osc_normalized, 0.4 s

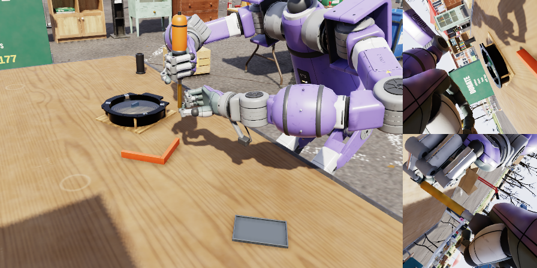R 606 61 276, 98 13 -15, -16 97 -18, 0, tips 35 63 103, 20 36 71, 6 33 71, -9 29 68. L 548 45 164, 83 -52 -21, 52 85 -5, 0, tips 18 -40 107, 19 -52 108, 6 -44 70, -10 -41 62. Base. Camera 944 815 531, -47 -76 -45, -86 51 2

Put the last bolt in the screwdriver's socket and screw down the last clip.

[0.000, 0.000, 0.000, 0.000, 0.000, 0.000, 1.00, 0.000, 0.000, 0.000, 0.000, 0.000, 0.000, -0.008, 0.000, 0.000, 0.000, 0.000, 0.000, 0.010, 0.020, -0.001, 0.000, 0.000, 0.000, 1.00, 0.000, 0.000, 0.000, 0.000, 0.000, 0.000, 0.000, 0.000, 0.000, 0.000, 0.000, 0.000, 0.000, 0.000, 0.000]
